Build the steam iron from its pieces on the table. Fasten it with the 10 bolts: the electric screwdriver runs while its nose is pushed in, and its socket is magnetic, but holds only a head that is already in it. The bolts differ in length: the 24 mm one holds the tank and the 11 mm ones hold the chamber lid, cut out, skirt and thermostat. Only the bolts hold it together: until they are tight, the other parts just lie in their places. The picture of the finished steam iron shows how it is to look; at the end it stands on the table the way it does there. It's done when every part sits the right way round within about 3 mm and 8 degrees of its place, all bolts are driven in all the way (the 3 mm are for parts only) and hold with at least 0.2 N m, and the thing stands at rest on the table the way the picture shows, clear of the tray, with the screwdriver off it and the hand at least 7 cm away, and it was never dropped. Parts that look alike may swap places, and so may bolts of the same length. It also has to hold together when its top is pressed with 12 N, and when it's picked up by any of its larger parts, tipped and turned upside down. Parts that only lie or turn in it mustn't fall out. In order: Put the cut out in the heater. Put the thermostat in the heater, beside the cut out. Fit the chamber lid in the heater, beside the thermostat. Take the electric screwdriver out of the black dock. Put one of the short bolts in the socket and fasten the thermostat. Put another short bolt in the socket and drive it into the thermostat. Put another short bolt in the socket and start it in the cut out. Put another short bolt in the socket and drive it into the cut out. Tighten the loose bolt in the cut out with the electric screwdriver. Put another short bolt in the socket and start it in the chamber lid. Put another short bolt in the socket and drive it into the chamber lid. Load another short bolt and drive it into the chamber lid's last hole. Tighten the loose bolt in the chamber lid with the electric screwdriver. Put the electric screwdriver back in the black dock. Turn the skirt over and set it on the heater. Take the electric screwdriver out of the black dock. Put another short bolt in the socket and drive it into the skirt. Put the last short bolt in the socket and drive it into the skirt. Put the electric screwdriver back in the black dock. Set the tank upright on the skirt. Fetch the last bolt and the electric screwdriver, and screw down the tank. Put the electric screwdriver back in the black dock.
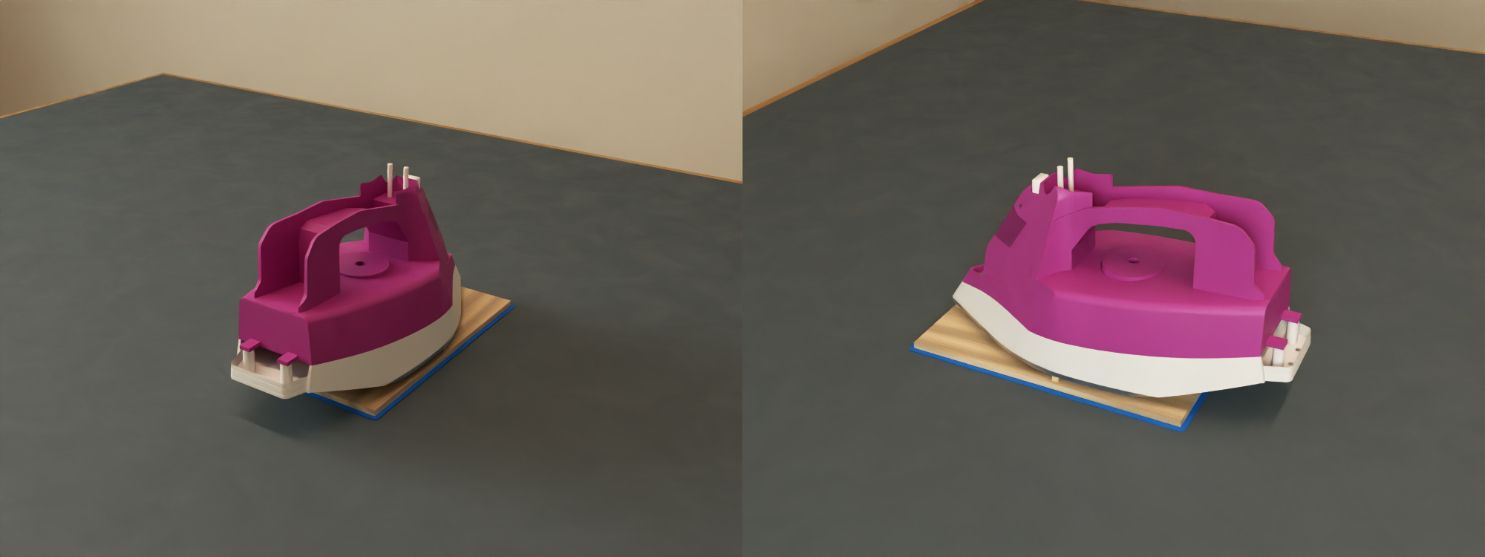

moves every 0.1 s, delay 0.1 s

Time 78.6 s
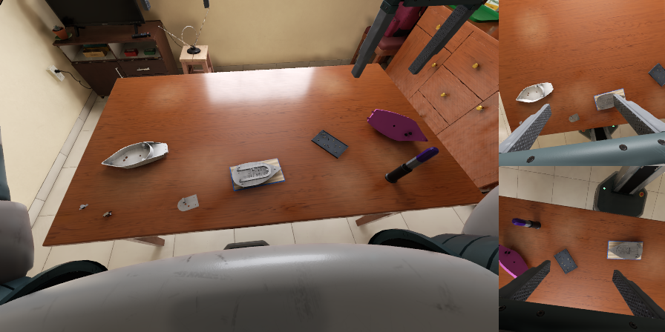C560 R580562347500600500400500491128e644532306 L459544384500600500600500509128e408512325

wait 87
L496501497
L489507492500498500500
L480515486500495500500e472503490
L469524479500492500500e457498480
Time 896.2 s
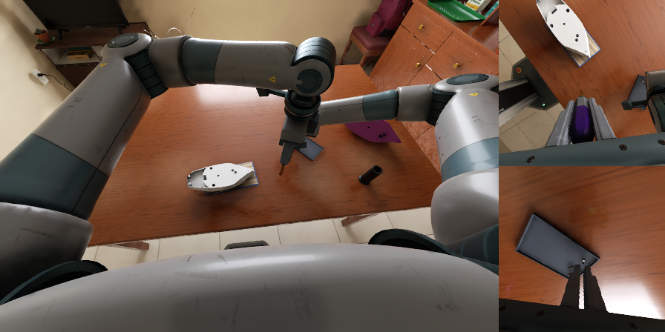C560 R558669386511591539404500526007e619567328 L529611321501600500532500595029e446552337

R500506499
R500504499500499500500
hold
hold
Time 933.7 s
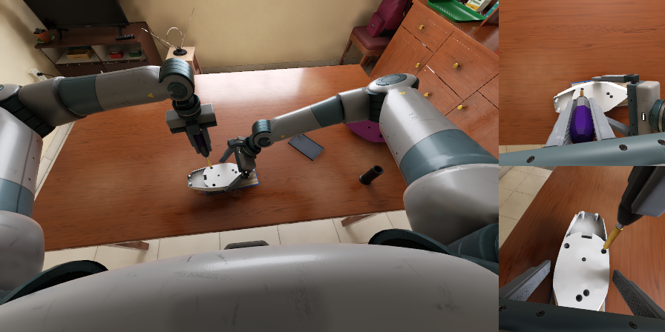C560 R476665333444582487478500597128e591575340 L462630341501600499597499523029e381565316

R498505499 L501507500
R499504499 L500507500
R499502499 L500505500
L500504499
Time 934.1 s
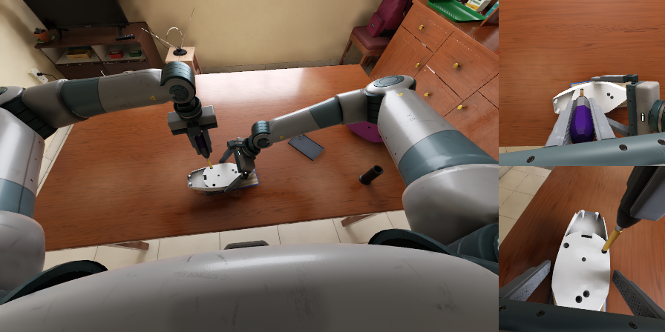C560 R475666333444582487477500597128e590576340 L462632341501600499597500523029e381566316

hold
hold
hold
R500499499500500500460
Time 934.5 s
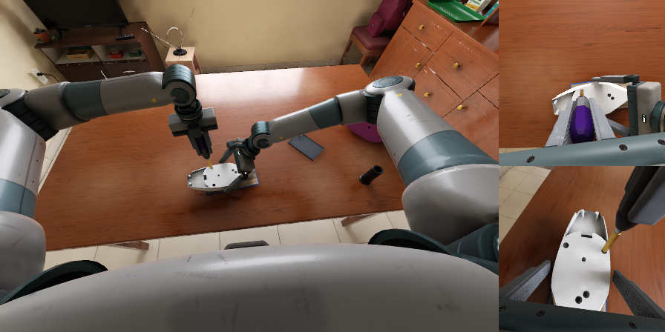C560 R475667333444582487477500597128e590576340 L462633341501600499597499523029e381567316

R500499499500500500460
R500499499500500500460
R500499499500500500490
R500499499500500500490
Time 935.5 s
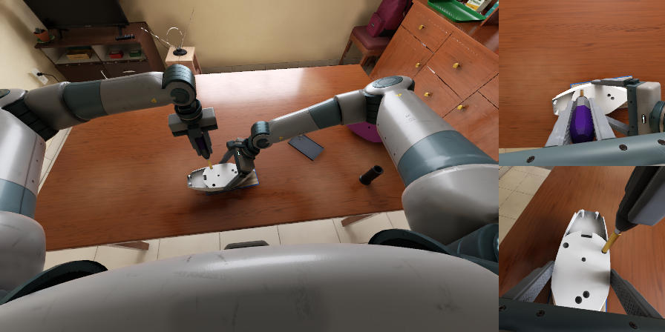C560 R475667333444582487477501597111e590576340 L462633341501600499597499523029e381567316

hold
hold
hold
hold
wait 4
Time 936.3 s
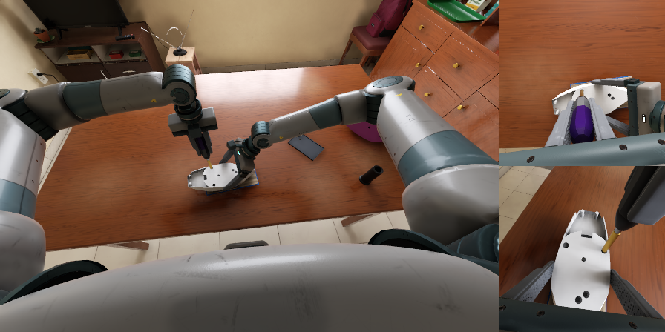C560 R475667333444582487477501597111e590576340 L462633341501600499597499523029e381567316

hold
hold
hold
hold
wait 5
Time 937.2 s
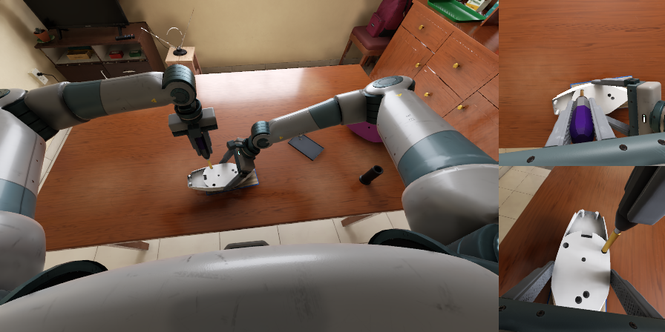C560 R475667333444582487477501597111e590576340 L462633341501600499597499523029e381567316

hold
hold
hold
hold
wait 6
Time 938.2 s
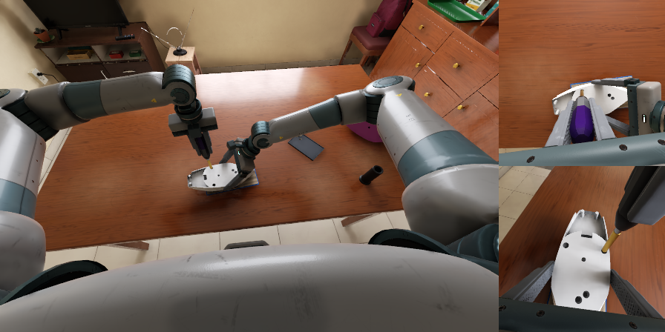C560 R475667333444582487477501597111e590576340 L462633341501600499597499523029e381567316

hold
hold
hold
hold
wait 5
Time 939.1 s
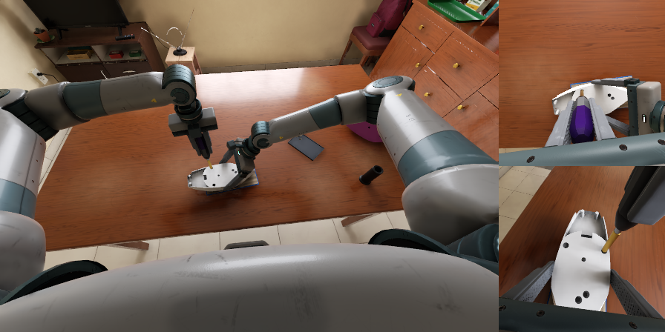C560 R475667333444582487477501597111e590576340 L462633341501600499597499523029e381567316

hold
L501500499
L501501499
L501503499
L501503499
L500504499
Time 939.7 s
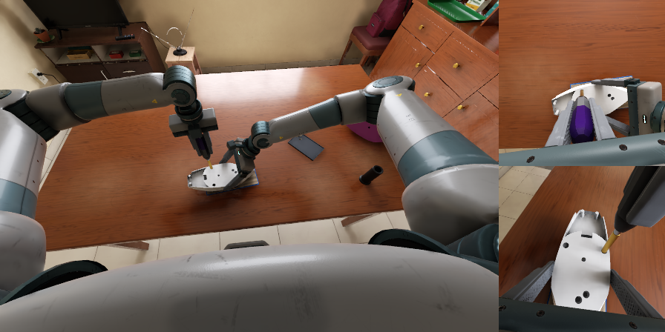C560 R475667333444582487477501597111e590576340 L462634341501600499597499523029e381568316

L500504499
L500505499
L500504499
L500504499
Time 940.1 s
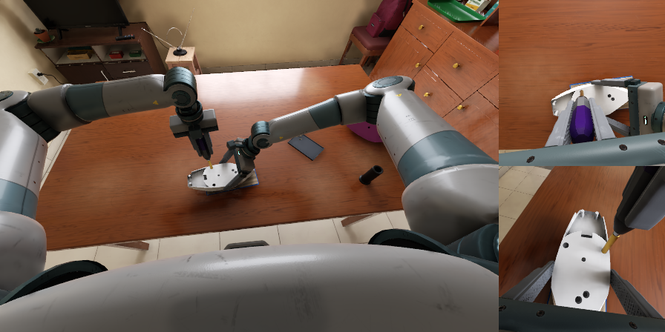C560 R475667334444582487477501597111e590576340 L462635342501600500597499523029e381568316

L500504499
L500503499
L500503499
hold
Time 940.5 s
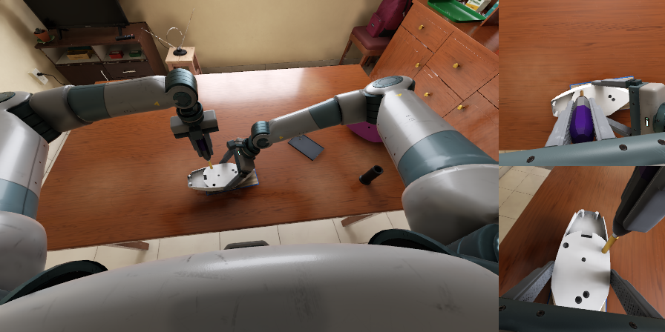C560 R475667334444582487477501597111e590576340 L462636341501600499597500523029e381569316

L500504499
hold
L500502499
L500502498
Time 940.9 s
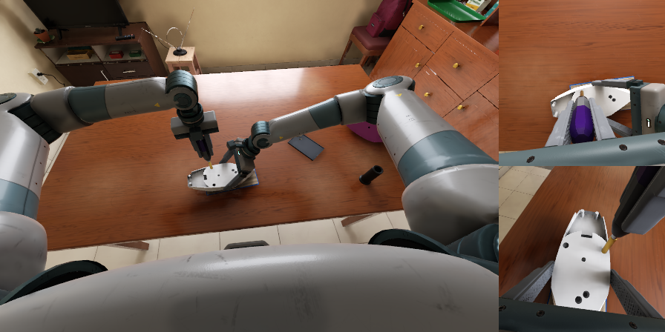C560 R475667334444582487478501597111e590576340 L462637341501600499597499523029e381569316

L500502499
L500502499
L500502499
L500502499
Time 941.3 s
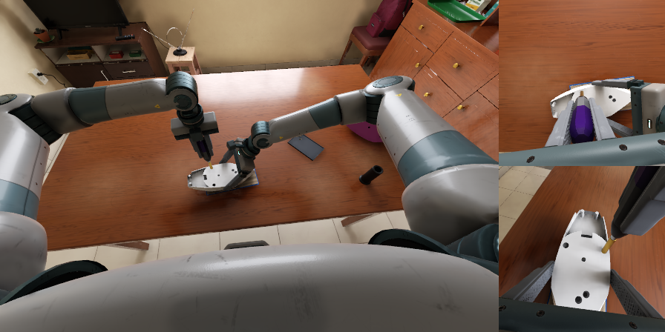C560 R475667334444582487478501597111e590576340 L462638341501600499597499523029e381570316

L501502499
L500502499
L500503499
hold
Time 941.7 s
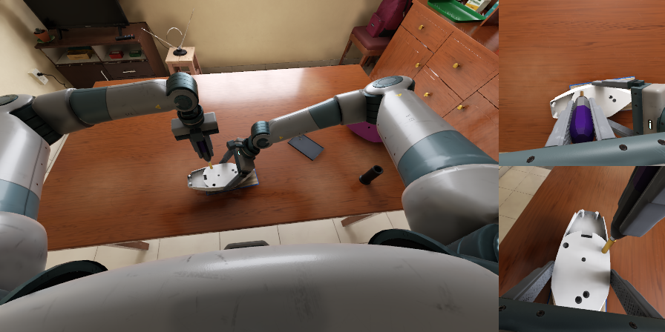C560 R475667334444582487478501597111e590576340 L462638342501600499597499523029e381570316

L500503499
hold
hold
hold
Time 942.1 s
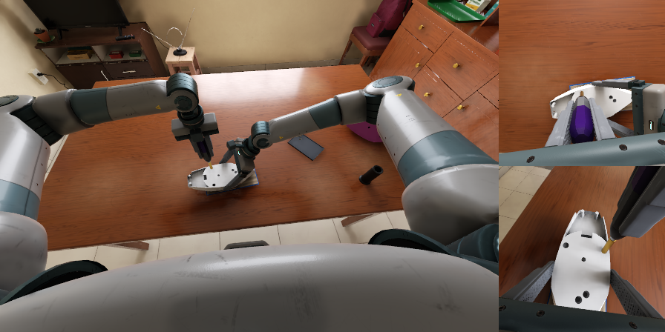C560 R475667334444582487478501597111e590576340 L462639342501600499597499523029e381570316

hold
hold
hold
hold
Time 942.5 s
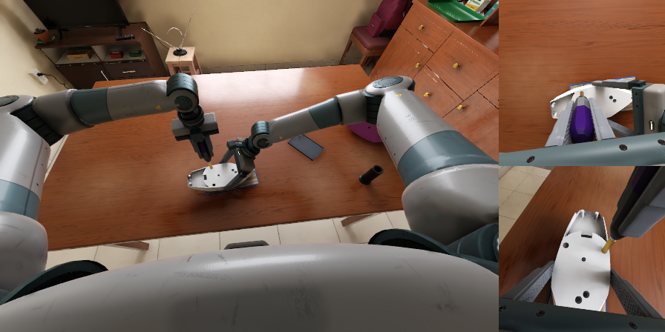C560 R475667334444582487478501597111e590576340 L462639342501600499597499523029e381570316

hold
hold
hold
hold
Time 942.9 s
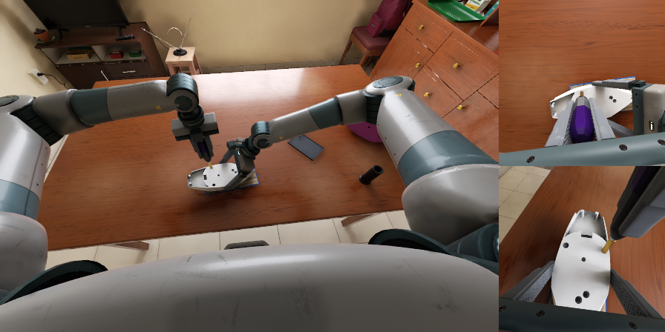C560 R475667334444582487478501597111e590576340 L462639342501600499597499523029e381570316

hold
hold
hold
hold
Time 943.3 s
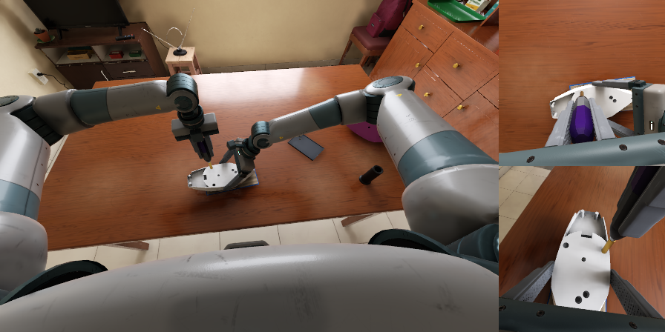C560 R475667334444582487478501597110e590576340 L462639342501600499597499523029e381570316

hold
hold
hold
hold
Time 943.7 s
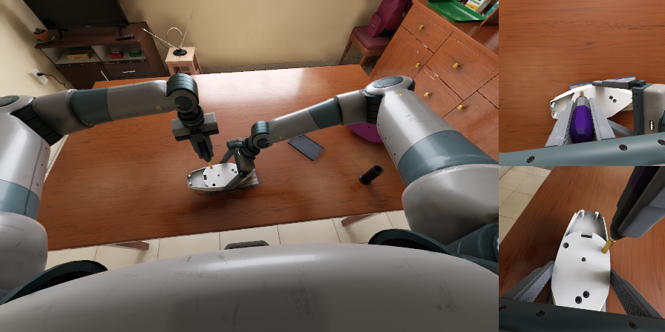C560 R475667334444582487478501597110e590576340 L462639342501600499597499523029e381570316

hold
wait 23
L501502499
hold
hold
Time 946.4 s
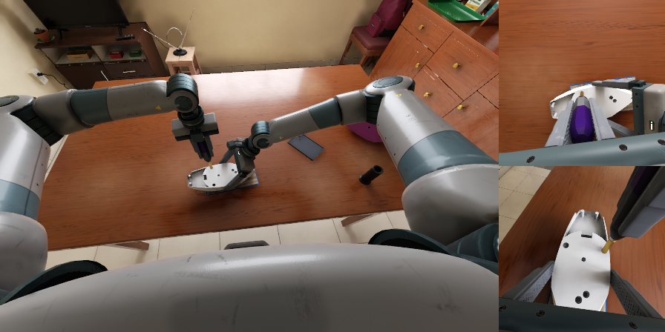C560 R475667334444582487478501597110e590576340 L462639342501600499597499523029e381570316

L500502499
hold
hold
hold
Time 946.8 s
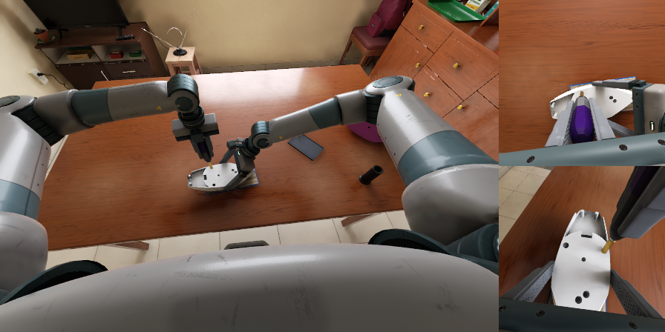C560 R475667334444582487477501597110e590576340 L462639342501600499597499523029e381571316

hold
hold
L500502499
hold
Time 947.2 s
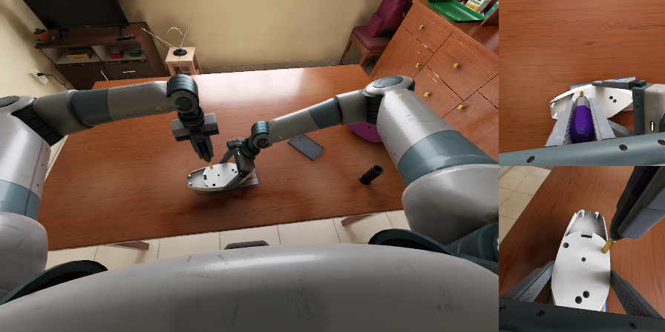C560 R475667334444582487478501597110e590576340 L462639342501600499597499523029e381571316

hold
hold
L501502499
hold
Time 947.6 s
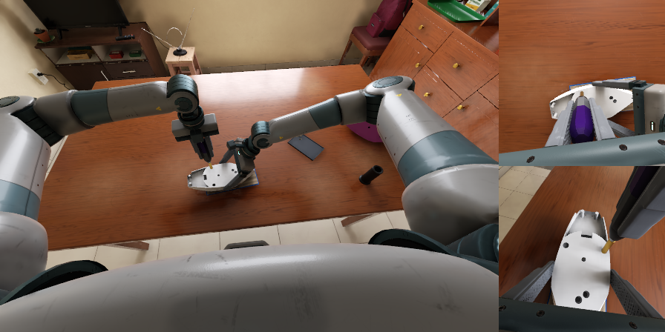C560 R475667334444582487478501597110e590576340 L462639341501600500597499523029e381571316

hold
hold
hold
L500502499
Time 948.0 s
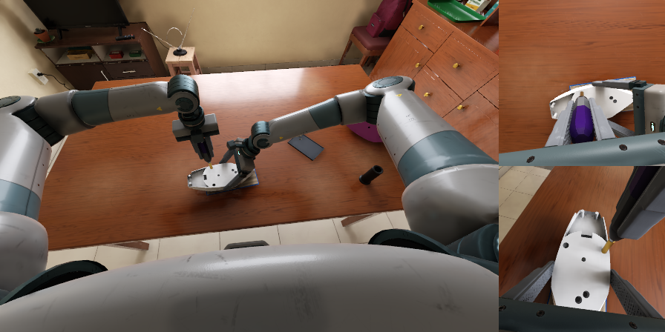C560 R475667334444582487478501597110e590576340 L462640342500600500597500523029e381571316

hold
hold
hold
hold
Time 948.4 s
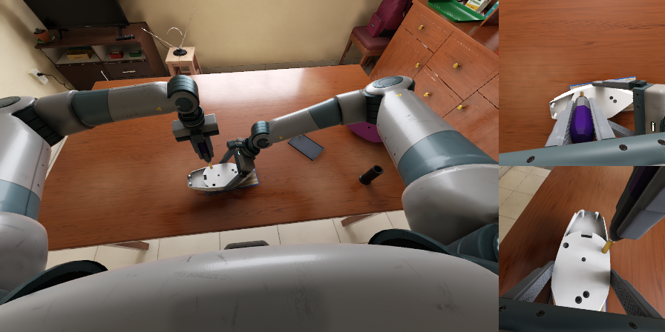C560 R475667334444582487478501597110e590576340 L462640341501600500597499523029e381571316

hold
hold
hold
hold
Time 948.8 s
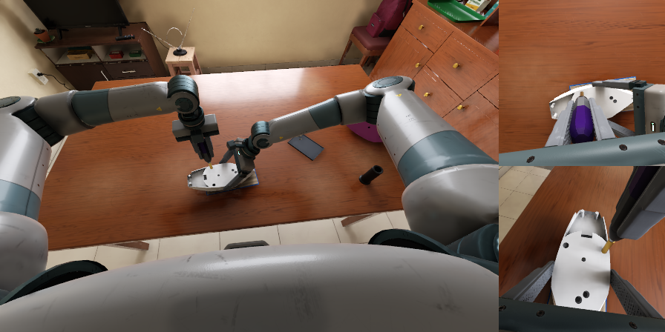C560 R475667334444582487478501597110e590576340 L462640341501600500597499523029e381571316

hold
hold
hold
hold
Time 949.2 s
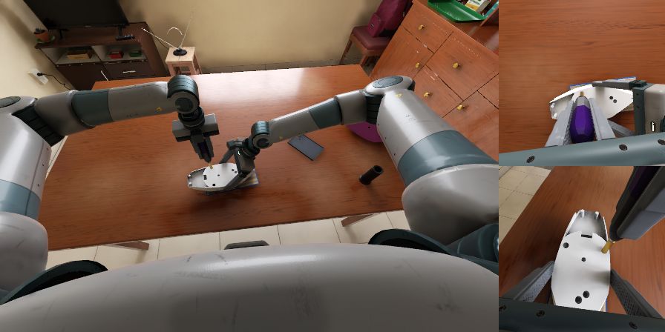C560 R475667334444582487478501597110e590576340 L462640341501600499597499523029e381571316

hold
hold
hold
hold
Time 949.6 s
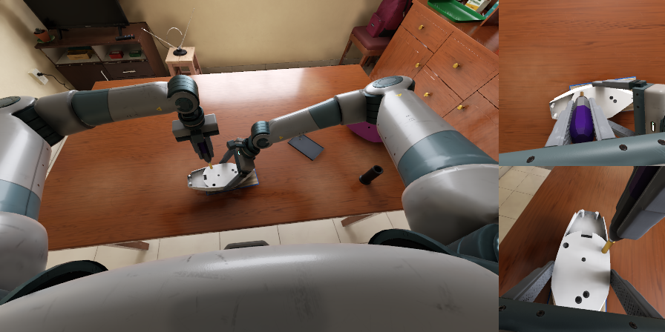C560 R475667334444582487477501597110e590576340 L462640341501600499597499523029e381571316

hold
R501501498 L500500499
R501503498 L500499499
R501505498 L500497499
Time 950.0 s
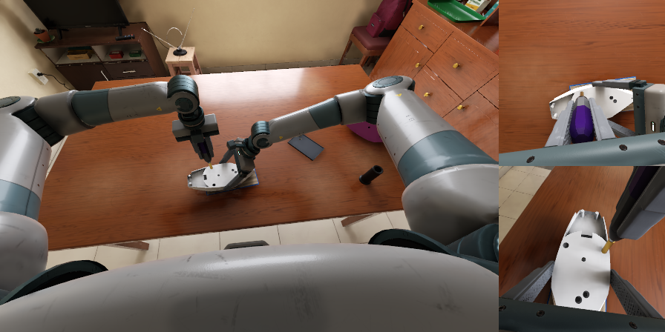C560 R475667334444582487477501597110e590576340 L462640341501600499597499523029e381571316

R502506498 L501497499
L501496499
L501495499
L501492499
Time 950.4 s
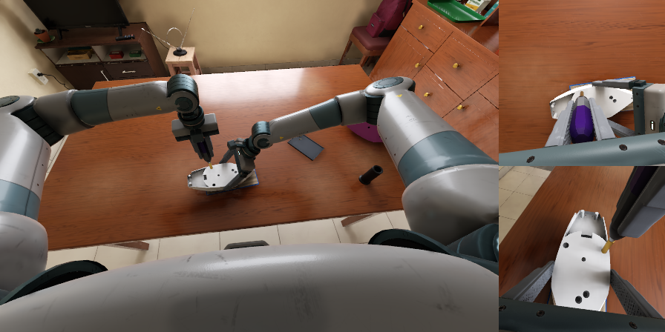C560 R475667334444581487477500597110e590577340 L462639342501600500597499523029e381571316

L500490499
L500487499
L500487499
L501490499
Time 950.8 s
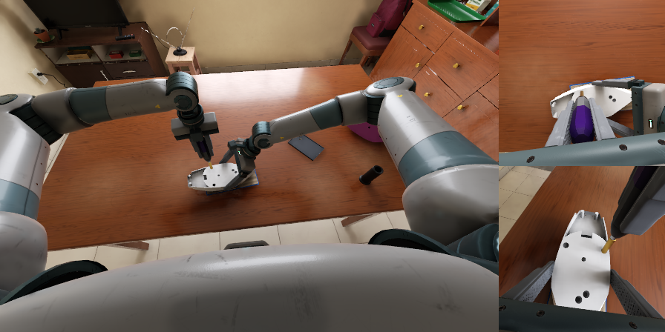C560 R475667334443581487477500597110e591577340 L462637341501600500597499523029e381569316

L501491499
L501490499
L500489499
L500491499
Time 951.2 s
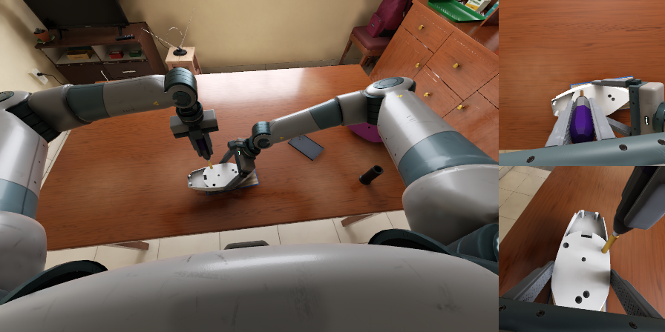C560 R475667334444581487477500597110e590577340 L462635341501600500597500523029e381568316

L500492500
L500492500
L501491500
L501491499
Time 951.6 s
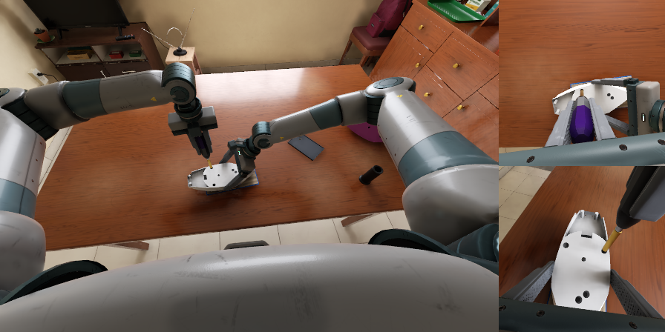C560 R475667334443581487477500597110e591577340 L462632342501600499597499523029e381567317

L501492499
L500494499
hold
hold
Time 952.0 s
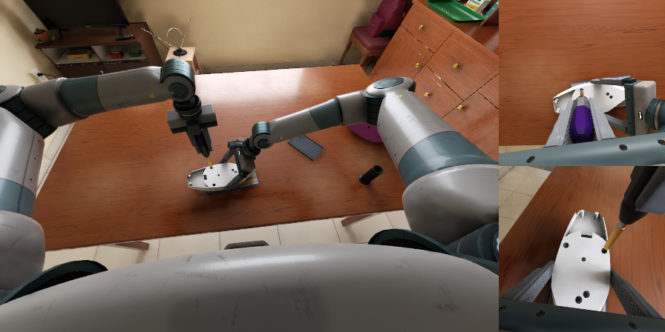C560 R475667334443581487477500597110e590577340 L462630342501600500597499523029e381565317

hold
hold
hold
hold
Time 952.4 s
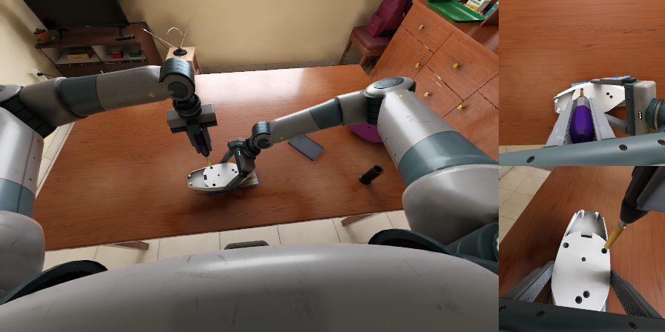C560 R475667334444581487477500597111e590577340 L462630341501600499597499523029e381565317

hold
hold
hold
hold
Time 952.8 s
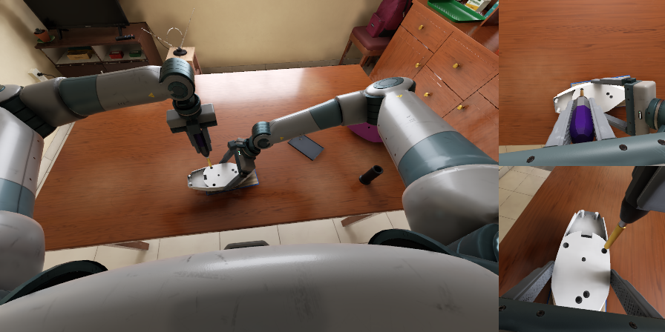C560 R475667334443581487477500597111e590577340 L462630341501600499597499523029e381565317

hold
hold
hold
hold
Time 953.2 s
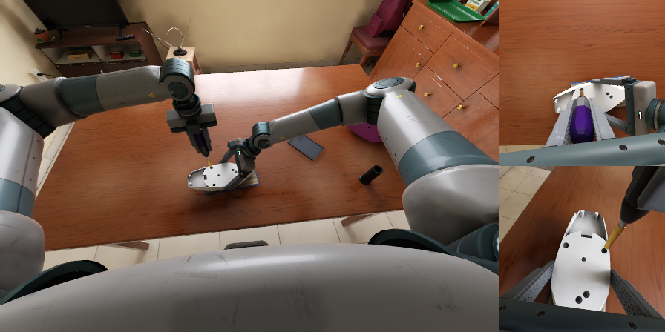C560 R475667334443581487477500597111e590577340 L462630341501600499597499523029e381565317

hold
hold
hold
hold
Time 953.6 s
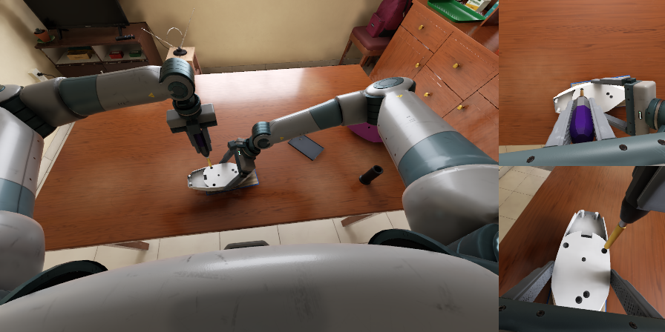C560 R475667334443581487477500597111e590577340 L462630341501600499597499523029e381565317

hold
hold
hold
hold
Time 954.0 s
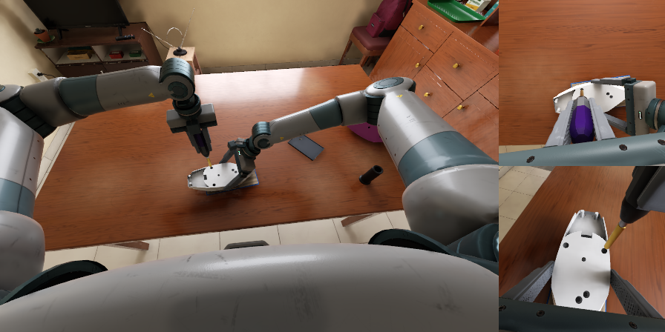C560 R475667334443581487477500597111e590577340 L462630341501600499597499523029e381565317

hold
hold
hold
hold
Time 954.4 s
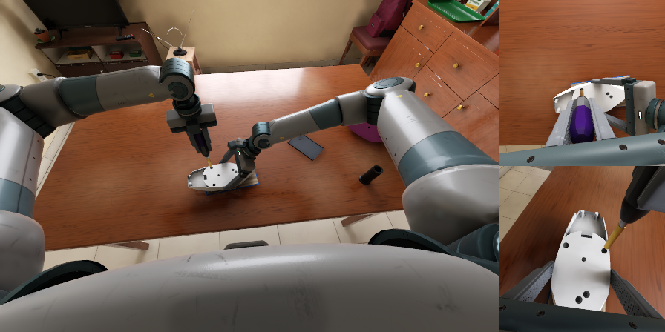C560 R475667334443581487477500597111e590577340 L462630341501600499597499523029e381565317

hold
hold
hold
hold
